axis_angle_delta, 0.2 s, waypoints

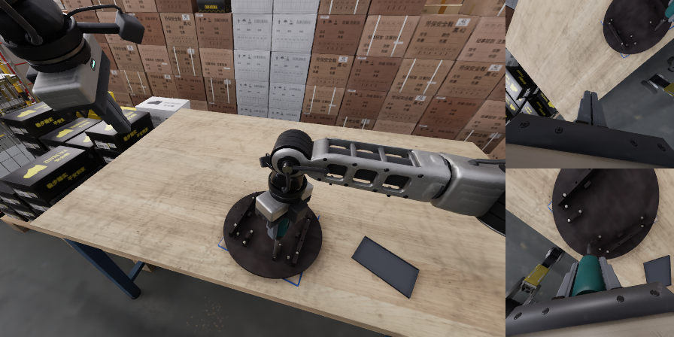R 392 5 174, 1 1 -100, 75 -66 0, 36. L 385 297 408, 37 8 -93, -83 -42 -37, 0. Base. Head 11 40. Camera 123 16 569, 75 15 -64, 19 -98 0

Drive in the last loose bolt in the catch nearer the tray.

right position: 0.0 0.0 -0.4; rotation: -0.22 -0.96 -0.17 0.1; gripper: 2.6
left position: 0.0 0.0 0.0; gripper: 0.5
base: 0.0 0.0 0.0
